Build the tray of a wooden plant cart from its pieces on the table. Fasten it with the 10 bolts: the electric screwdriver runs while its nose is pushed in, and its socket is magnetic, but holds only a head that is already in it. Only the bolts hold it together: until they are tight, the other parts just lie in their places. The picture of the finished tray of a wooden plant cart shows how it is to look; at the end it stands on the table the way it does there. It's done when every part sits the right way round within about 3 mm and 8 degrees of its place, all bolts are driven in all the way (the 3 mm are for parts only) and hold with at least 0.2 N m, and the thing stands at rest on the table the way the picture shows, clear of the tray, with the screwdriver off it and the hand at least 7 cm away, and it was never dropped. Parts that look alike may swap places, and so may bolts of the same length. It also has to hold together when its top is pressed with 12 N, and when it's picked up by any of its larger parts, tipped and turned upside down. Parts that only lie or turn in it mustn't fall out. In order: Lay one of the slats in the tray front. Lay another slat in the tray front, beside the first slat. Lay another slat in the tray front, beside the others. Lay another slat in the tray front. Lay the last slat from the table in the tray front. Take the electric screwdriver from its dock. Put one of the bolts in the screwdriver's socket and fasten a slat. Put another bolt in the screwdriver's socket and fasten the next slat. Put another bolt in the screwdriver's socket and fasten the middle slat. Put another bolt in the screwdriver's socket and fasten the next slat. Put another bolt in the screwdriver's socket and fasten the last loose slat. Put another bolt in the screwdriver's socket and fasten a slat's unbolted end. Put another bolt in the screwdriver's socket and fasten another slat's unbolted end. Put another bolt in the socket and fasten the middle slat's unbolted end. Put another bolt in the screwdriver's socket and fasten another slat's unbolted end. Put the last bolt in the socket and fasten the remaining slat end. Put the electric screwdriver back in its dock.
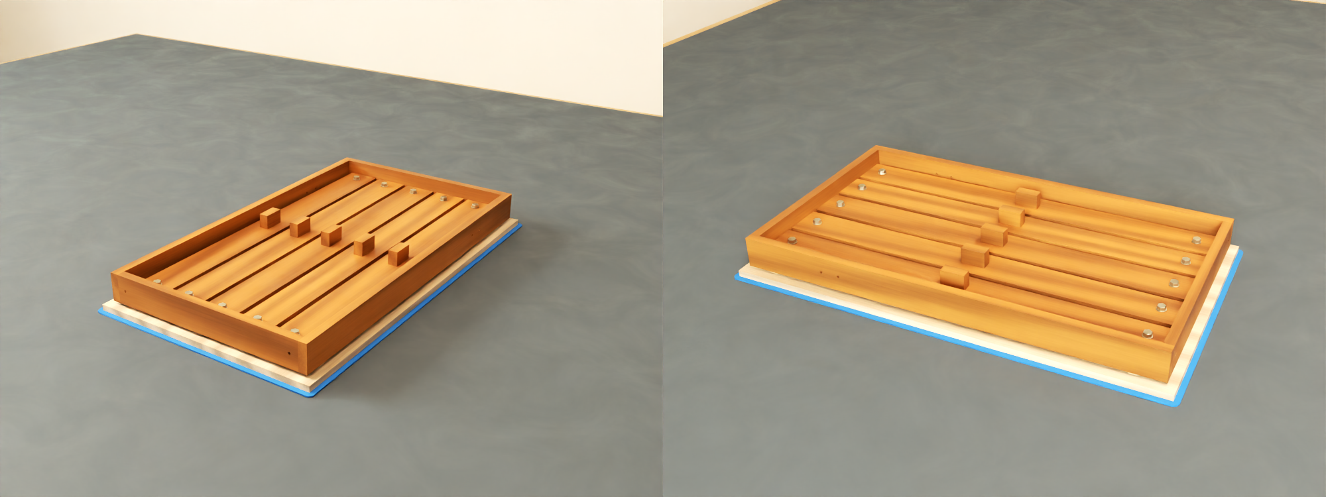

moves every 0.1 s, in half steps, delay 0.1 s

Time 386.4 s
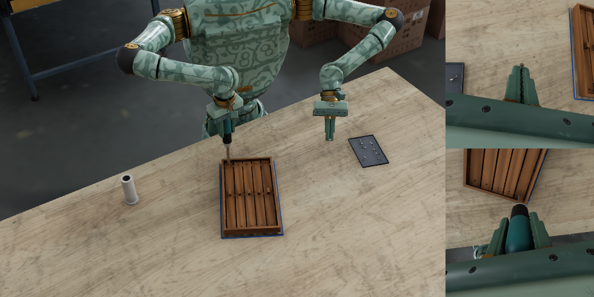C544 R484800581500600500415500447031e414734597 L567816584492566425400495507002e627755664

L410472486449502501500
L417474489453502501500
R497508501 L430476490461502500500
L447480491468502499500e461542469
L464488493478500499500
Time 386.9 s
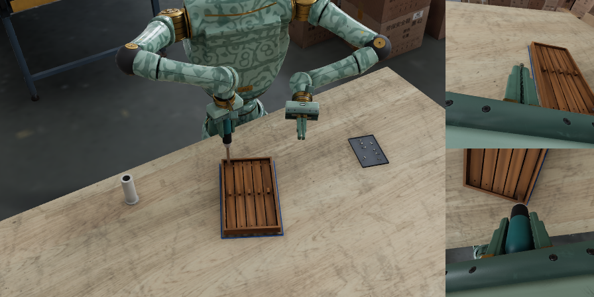C544 R484800581500600500415500447031e414734597 L544809581489528405401498510002e616774654

L477494496487500499500
hold
hold
L500502500
R500508500
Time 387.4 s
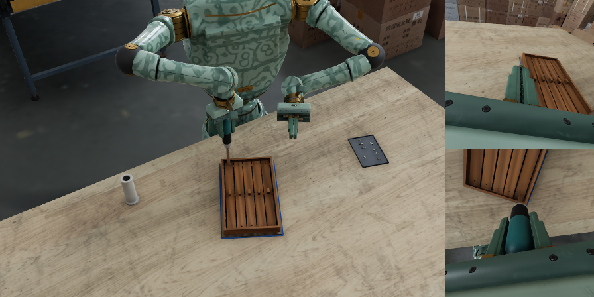C544 R483801581501600500415501447031e413734597 L538807580489518402401499511002e612778650

hold
hold
hold
hold
hold
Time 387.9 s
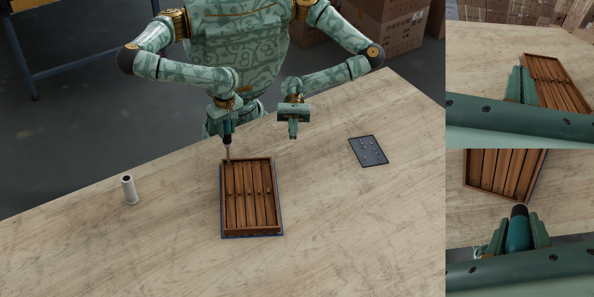C544 R484801581500600500415500447031e414734597 L538807580489518402401500511002e611778650

hold
hold
R497508501
hold
hold
